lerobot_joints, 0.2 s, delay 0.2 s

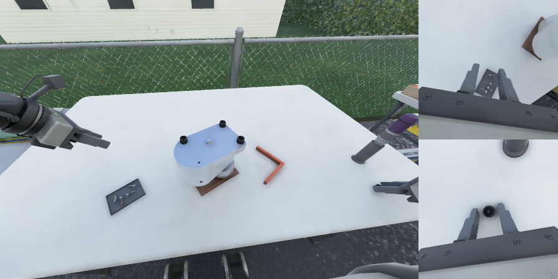R joints 79 101 -121 70 -32 39 -79, 279 -654 21, 49 11 -87, 23 -97 1, 35. L joints 79 79 -71 123 -89 68 2, 422 257 223, 37 -33 -87, -67 -74 -1, 34. Torso joints 380. Base. Head -7 45. Camera 121 -10 495, 70 -8 -71, -12 -99 0
{"right_j1.pos": 79.4, "right_j2.pos": 101.3, "right_j3.pos": -120.9, "right_j4.pos": 69.8, "right_j5.pos": -32.5, "right_j6.pos": 39.4, "right_j7.pos": -79.3, "right_grip.pos": 32, "left_j1.pos": 78.8, "left_j2.pos": 78.9, "left_j3.pos": -71.3, "left_j4.pos": 123.4, "left_j5.pos": -88.8, "left_j6.pos": 67.7, "left_j7.pos": 2.4, "left_grip.pos": 31, "t1.pos": 380.0, "forward.pos": 0.0, "left.pos": 0.0, "turn_left.pos": 0.0, "pan.pos": -6.7, "tilt.pos": 45.1}

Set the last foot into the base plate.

{"right_j1.pos": 79.4, "right_j2.pos": 100.9, "right_j3.pos": -121.5, "right_j4.pos": 69.6, "right_j5.pos": -31.8, "right_j6.pos": 38.9, "right_j7.pos": -79.6, "right_grip.pos": 35, "left_j1.pos": 78.7, "left_j2.pos": 79.0, "left_j3.pos": -71.3, "left_j4.pos": 123.4, "left_j5.pos": -88.7, "left_j6.pos": 67.5, "left_j7.pos": 2.3, "left_grip.pos": 31, "t1.pos": 380.0, "forward.pos": -0.1, "left.pos": 0.0, "turn_left.pos": 0.0, "pan.pos": -6.7, "tilt.pos": 45.1}
